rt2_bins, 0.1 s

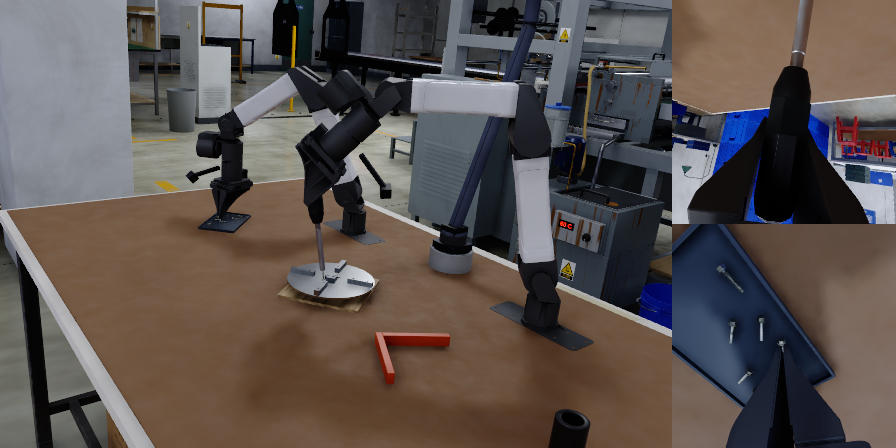R 333 -544 15, 1 0 -100, 35 -94 0, 1. L 395 -16 207, 50 -47 -73, 68 73 0, 29. Camera 1032 922 531, -57 -76 -31, -81 58 6

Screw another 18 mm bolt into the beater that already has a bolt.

0 128 128 128 128 128 128 255 128 128 128 128 128 128 194
